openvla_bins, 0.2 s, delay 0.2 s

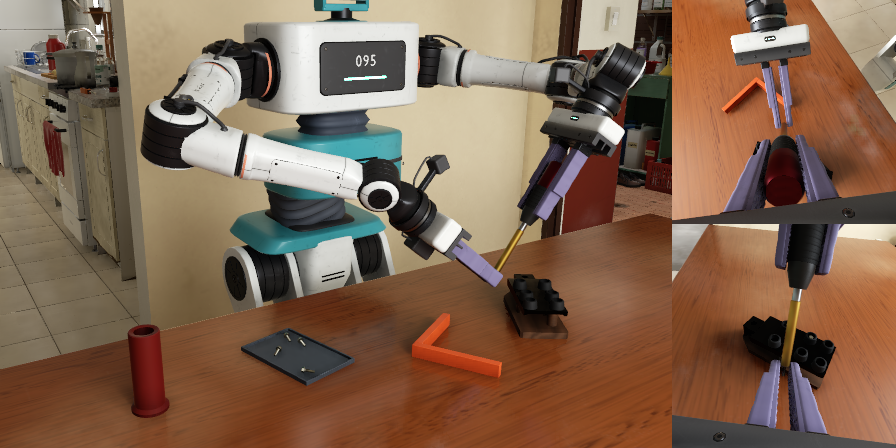R 249 83 1098, 72 54 44, 35 27 -90, 12. L 321 -27 1093, -50 86 7, -34 -27 90, 32. Base. Camera 480, 0 -96 -29

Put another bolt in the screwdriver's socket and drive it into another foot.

128 128 128 128 128 128 24 128 127 128 128 128 128 44 128 128 128
